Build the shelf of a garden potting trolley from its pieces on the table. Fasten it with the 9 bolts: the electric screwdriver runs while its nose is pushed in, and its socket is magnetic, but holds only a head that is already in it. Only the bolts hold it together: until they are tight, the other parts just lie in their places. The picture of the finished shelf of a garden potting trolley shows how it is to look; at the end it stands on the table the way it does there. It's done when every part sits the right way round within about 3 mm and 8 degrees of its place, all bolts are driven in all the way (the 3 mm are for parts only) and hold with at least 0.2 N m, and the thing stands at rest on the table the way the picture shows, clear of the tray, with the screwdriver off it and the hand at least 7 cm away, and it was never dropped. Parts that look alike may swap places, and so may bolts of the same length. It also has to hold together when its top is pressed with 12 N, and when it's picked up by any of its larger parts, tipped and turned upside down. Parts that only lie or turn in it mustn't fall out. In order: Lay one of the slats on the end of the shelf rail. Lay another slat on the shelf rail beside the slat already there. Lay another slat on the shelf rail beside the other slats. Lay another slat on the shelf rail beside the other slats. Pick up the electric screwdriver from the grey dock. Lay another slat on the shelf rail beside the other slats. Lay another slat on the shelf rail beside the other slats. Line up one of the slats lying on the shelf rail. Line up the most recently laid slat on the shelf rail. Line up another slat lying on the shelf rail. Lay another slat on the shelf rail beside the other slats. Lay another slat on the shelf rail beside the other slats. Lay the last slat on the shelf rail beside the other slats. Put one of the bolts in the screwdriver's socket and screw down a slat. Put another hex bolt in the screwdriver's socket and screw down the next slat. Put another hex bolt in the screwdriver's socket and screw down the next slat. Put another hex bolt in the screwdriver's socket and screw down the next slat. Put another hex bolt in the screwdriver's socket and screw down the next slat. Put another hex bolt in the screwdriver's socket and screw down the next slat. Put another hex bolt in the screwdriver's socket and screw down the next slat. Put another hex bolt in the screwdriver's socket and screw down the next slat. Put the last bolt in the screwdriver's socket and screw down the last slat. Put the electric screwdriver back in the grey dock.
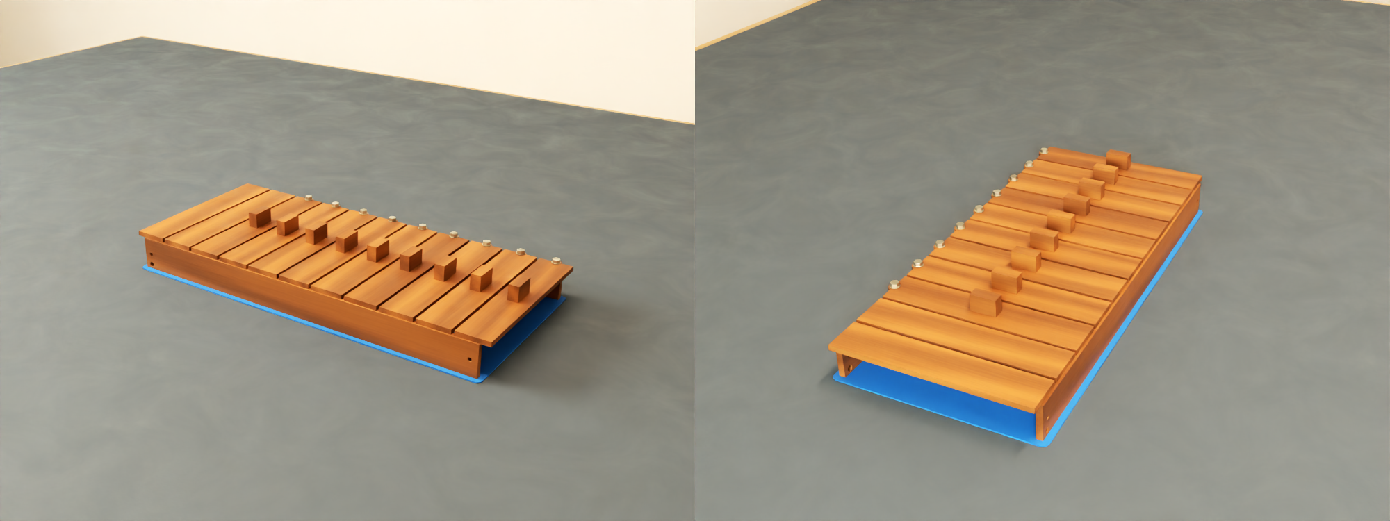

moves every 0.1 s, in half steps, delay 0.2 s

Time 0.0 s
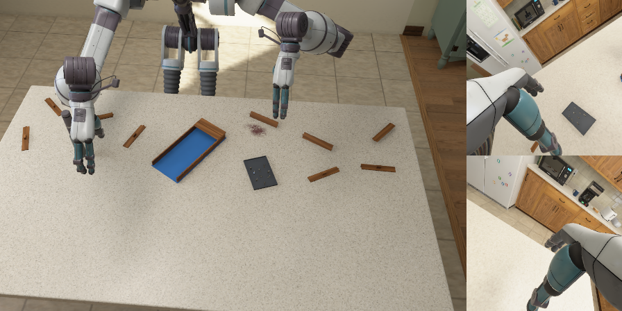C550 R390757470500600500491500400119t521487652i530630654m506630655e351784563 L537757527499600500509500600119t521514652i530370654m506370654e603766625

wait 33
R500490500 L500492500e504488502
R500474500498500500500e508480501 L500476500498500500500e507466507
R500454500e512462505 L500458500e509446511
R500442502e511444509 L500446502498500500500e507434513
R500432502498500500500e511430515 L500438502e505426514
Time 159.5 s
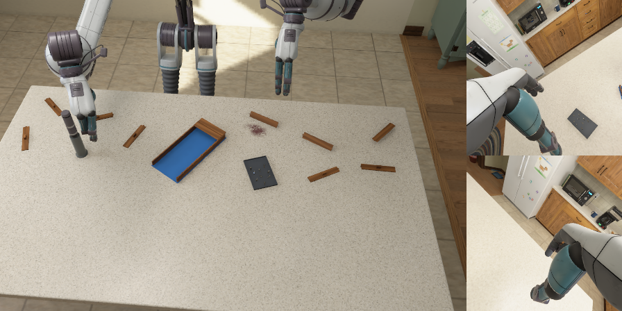C550 R391742481499600500526500403049t522507653i523599647m508555593e352761583 L537730527499600500509500600119t521514652i530370654m506370654e607726632

R504546542500462498500t502511481i501491496
R502546542500462500500t501509486i500497499
R504544542502460500500t500508493i500496500
R504544542502460500500t500509498i500497500
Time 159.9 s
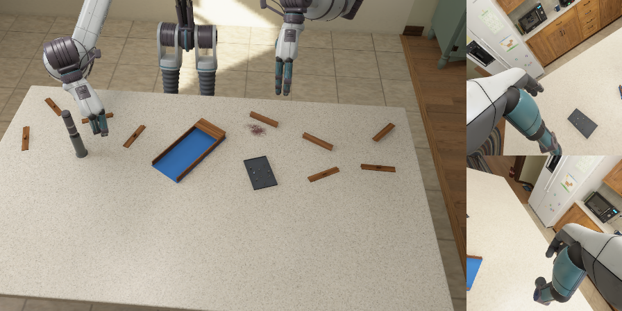C550 R391752490500600499552500414028t524522637i525587635m508555593e347768592 L537730527499600500509500600119t521514652i530370654m506370654e607726632

R504546542502462498500t500500502i500497499
R504546544502462498500t501503499i501493497m500499497
R504546544502462500500t501509496i502488495m501499496e490518529
R504546544502462500500i502490497m501500496
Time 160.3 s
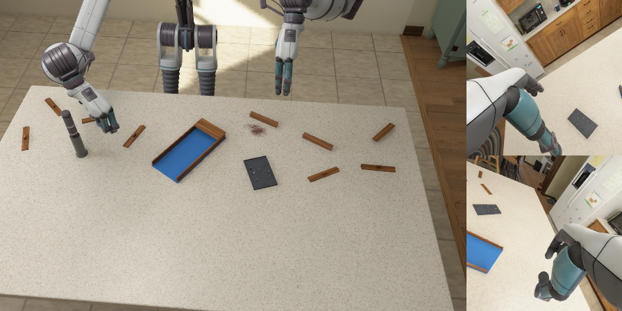C550 R392762499500600499574500433020t524529635i526584635m508555592e342772600 L537730527499600500509500600119t521514652i530370654m506370654e607726632

R504548544502462500500t500500501i499506503m500500503
R504546542502462500500
R503546540502462500500
R501546540502462500500t500498500
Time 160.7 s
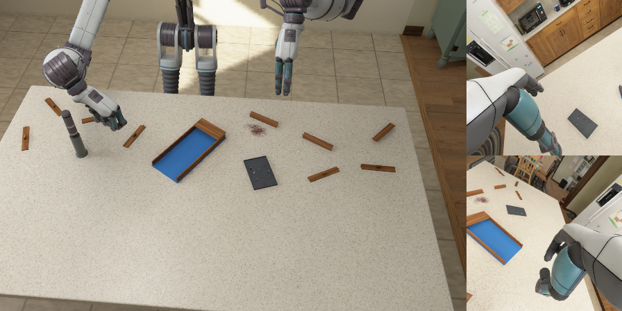C550 R393772509500600499590500457011t525535632i526579634m509554591e339776606 L537730527499600500509500600119t521514652i530370654m506370654e607726632

R504546542502462500500
R506546542502462500500e475496518
R504546542502462500500e463486517
R502546544502462500500
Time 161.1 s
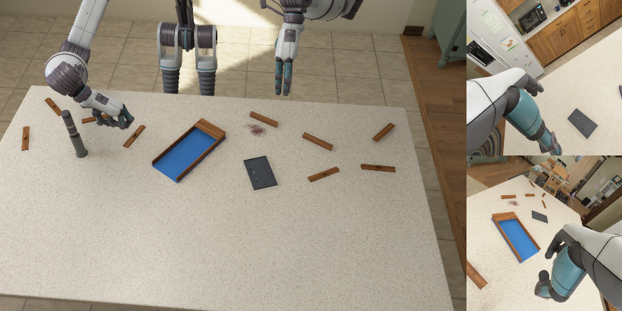C550 R394782518500600499599500485017t524532633i526584635m508554593e337777611 L537730527499600500509500600119t521514652i530370654m506370654e607726632

R502546544502462500500e475492514
R506546544502462500500e465482509
R503544540502462500500
R502546542502462500500e483490508
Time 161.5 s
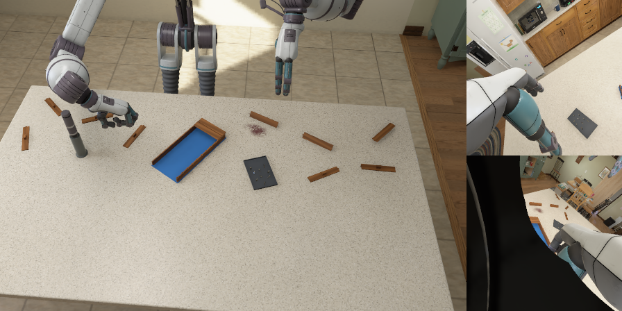C550 R395792528500600499599500514017t524532633i526584635m508554593e330775615 L537730527499600500509500600119t521514652i530370654m506370654e607726632

R504548542502462500500e474480504
R504544542502462500500e474480502
R504544542502462500500e480484500
R506546544502462500500e478480498
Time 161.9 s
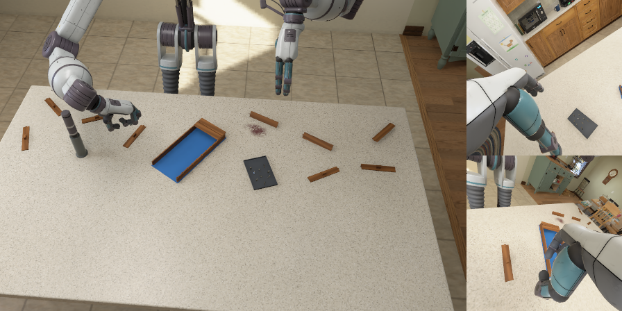C550 R396802537500600500591501542017t524532633i526584635m508554593e324772617 L537730527499600500509500600119t521514652i530370654m506370654e607726632

R504544542500462500500
R504544542500462500500e492492501
R504548544502462500500e485484493
R502544542502464500500e485482491
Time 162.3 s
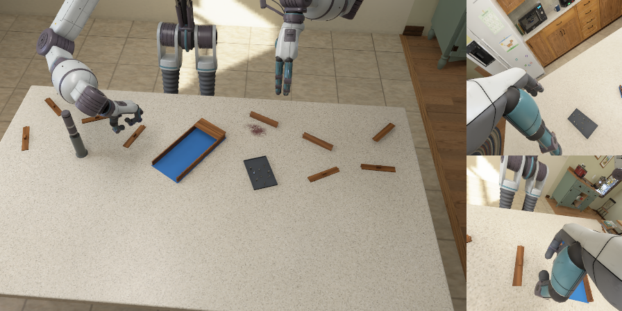C550 R397812547500600499575500566017t524532633i526584635m508554593e320768617 L537730527499600500509500600119t521514652i530370654m506370654e607725632

R501548538502466500500
R503552532500472500500
R504552522500480500500
R501544510
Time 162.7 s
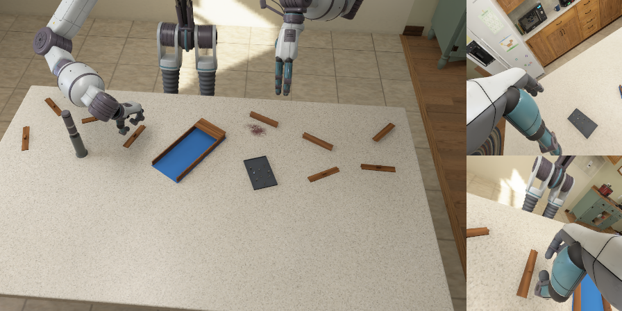C550 R397823555500600500555500584017t524532633i526584635m508554593e318766616 L537730527499600500509500600119t521514652i530370654m506370654e607726632

R500532504
R500514500
hold
hold
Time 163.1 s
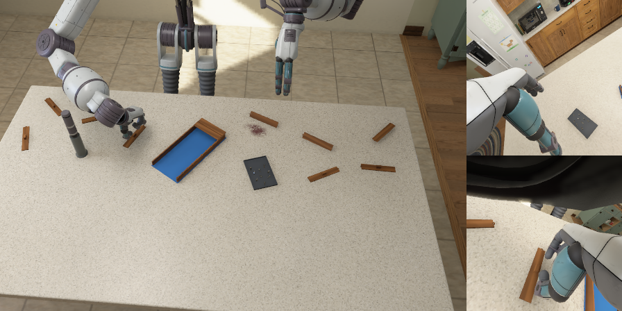C550 R397831558500600500549500587017t524532633i526584635m508554593e320768617 L537730527499600500509500600119t521514652i530370654m506370654e607726632

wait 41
R500506500
R496516504
R495524506
R495526506
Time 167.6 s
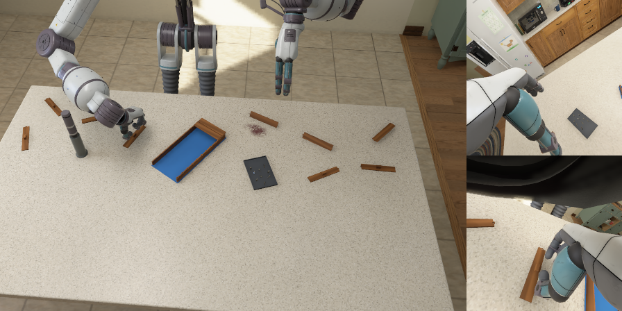C550 R397831558500600500550500587017t524532633i526584635m508554593e320769617 L537730527499600500509500600119t521514652i530370654m506370654e607726632

R498526504
R500522502
R500514500
hold
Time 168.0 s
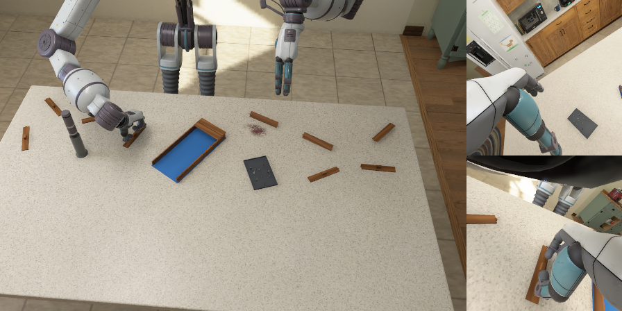C550 R396837559500600500550500587017t524532633i526584635m508554593e320770619 L537730527499600500509500600119t521514652i530370654m506370654e607726632

R500502500
Rt500501500i500498500
R500500500t500505500i501495500
hold
Ri501495500
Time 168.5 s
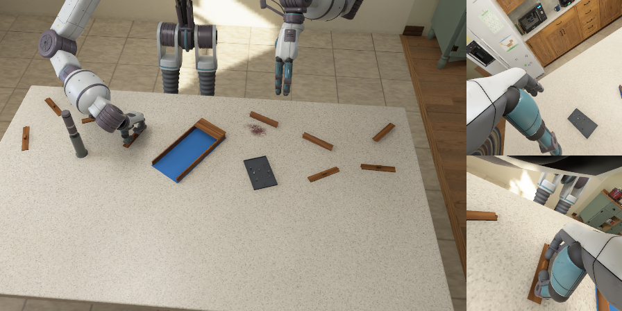C550 R397839559500600500550500587016t524532633i526583635m508554593e321770619 L537730527499600500509500600119t521514652i530370654m506370654e607726632

Ri500495500
Rt500501500i500495500
Rt499502500i500495500
Rt500503500i501495500
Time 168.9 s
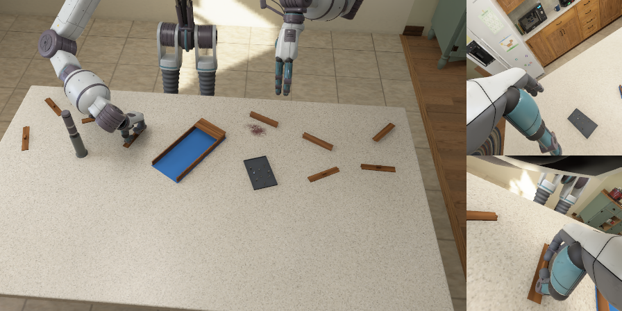C550 R397839559500600500550500587008t524537633i526577635m508554593e321770619 L537730527499600500509500600119t521514652i530370654m506370654e607726632

Rt500504500i500498500
Rt500500499i500499499
Rt500502499i500497498m500500497
Rt501504498i501495497m500499496
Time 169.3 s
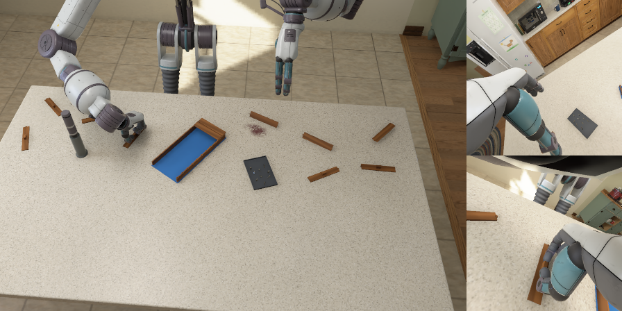C550 R397839559500600500550500587004t524539634i527574636m508554593e321770619 L537730527499600500509500600119t521514652i530370654m506370654e607726632

hold
Rt501506498i501494498m500500496
R500498500m500500496
R500486500m500500496
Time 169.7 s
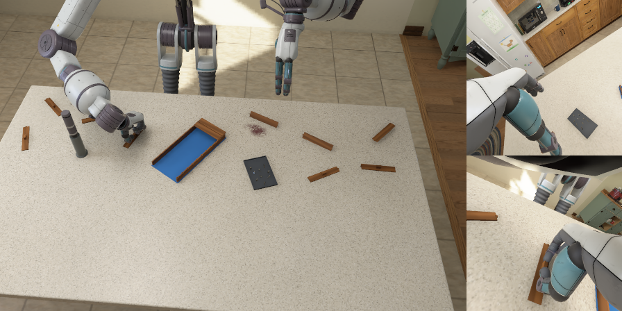C550 R396839559500600500550500587004t524539633i527573635m508553589e321770619 L537730527499600500509500600119t521514652i530370654m506370654e607726632

R500472500m500500496
R500454500m500500496
R500442502m500500496
R500450500m500501497
